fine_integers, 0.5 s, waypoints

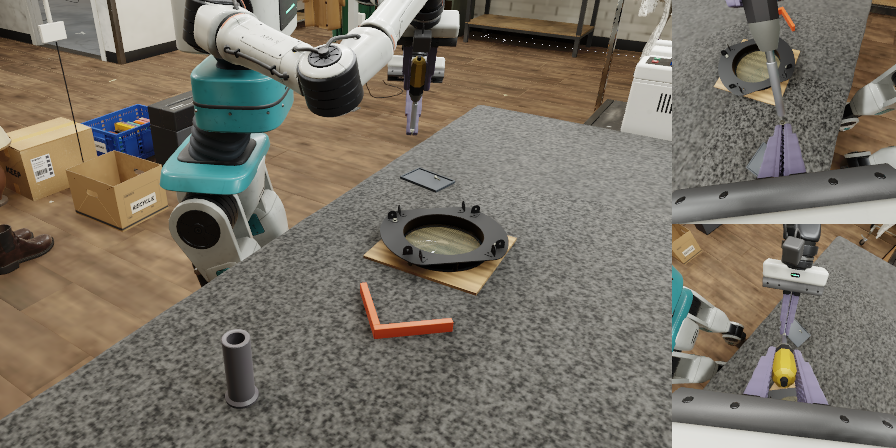R 419 -74 1051, 0 50 -87, 100 0 -1, 29. L 419 24 913, -1 -55 -83, -100 0 1, 3. Base. Camera 377 -1290 1400, -9 87 -49, 99 10 0
41912,-7448,105122,-19276,-19268,-5075,2935,41856,2362,91345,18840,-18816,5566,260,0,0,0

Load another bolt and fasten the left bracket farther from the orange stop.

41899,-7460,105202,-19267,-19261,-5089,1932,41976,1389,92064,18834,-18818,5572,17,-1,-4,1
